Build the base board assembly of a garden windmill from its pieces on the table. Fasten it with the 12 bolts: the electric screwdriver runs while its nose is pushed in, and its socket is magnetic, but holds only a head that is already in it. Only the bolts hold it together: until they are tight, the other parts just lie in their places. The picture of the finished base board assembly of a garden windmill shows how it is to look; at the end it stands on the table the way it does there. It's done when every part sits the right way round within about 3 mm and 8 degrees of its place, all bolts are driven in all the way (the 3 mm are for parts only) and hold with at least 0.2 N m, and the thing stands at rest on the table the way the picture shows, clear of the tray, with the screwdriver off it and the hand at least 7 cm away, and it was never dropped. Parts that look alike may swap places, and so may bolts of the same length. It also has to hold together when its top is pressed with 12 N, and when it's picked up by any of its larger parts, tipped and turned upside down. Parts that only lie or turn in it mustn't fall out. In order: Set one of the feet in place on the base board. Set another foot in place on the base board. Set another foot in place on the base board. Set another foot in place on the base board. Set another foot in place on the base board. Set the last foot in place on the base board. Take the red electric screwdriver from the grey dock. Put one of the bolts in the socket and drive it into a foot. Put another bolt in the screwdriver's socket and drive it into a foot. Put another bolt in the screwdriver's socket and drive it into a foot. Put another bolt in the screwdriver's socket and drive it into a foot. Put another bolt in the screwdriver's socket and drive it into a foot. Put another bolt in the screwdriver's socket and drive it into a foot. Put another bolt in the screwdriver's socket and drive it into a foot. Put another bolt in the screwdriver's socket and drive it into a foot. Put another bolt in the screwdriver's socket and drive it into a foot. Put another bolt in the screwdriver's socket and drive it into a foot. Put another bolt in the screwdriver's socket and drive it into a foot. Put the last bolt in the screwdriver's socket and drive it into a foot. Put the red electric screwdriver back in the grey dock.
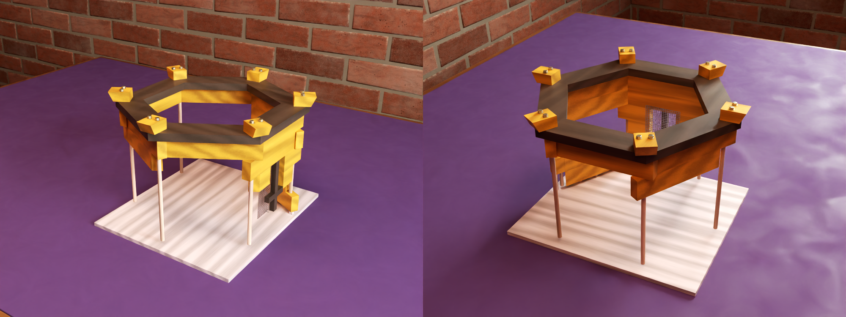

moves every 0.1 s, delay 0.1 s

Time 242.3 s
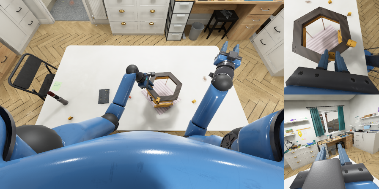C564 R605602369542491590591500458040e552651256 L511686355561579499485510402023e452645280 E500564

L490498510495492468500
L489496510495492468500
L488497509495492470500
L489500508496493475500
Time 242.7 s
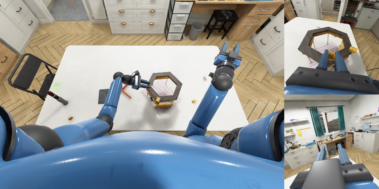C564 R605602369542491590591500458040e552651256 L507685359588547503500506400023e444646279 E500564

L491504506498494481500
L495507503499497489500
L498508501499499495500
L500507501
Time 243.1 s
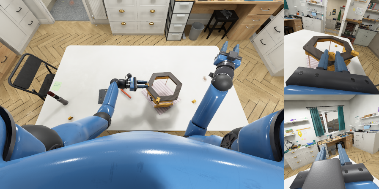C564 R605602369542491590591500458040e552651256 L503687361598519509509501400023e442645282 E500564

L500505501
L500501500500500500500
L500500499
hold
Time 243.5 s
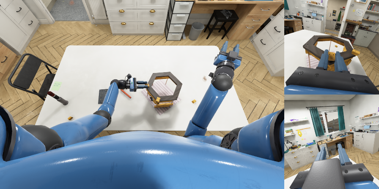C564 R605602369542491590591500458040e552651256 L503689362598518509510500400023e442644284 E500564

hold
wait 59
L500501500
L500502500
L500504500
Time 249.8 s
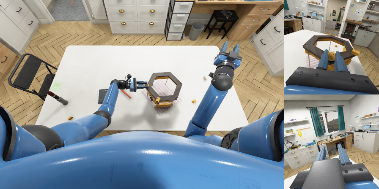C564 R605602369542491590591500458040e552651256 L503689362598518509509500400023e442644284 E500564

L500505500501499501500
L500505500
L500504500
L500503500
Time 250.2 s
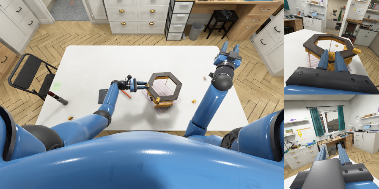C564 R605602369542491590591500458040e552651256 L503691362598519510510501401023e442644284 E500564

L500502500
L500502500
L500502500
L500502500
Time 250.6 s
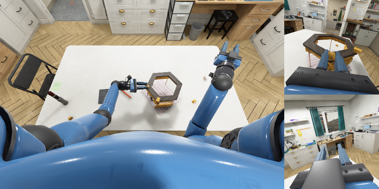C564 R605602369542491590591500458040e552651256 L503692362598518511510501401023e442644285 E500564

hold
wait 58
L500502500500500501517
hold
hold
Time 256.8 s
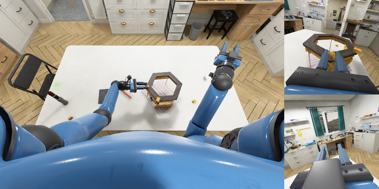C564 R605602369542491590591500458040e552651256 L503692362598518510510501401023e442643286 E500564

hold
hold
hold
hold
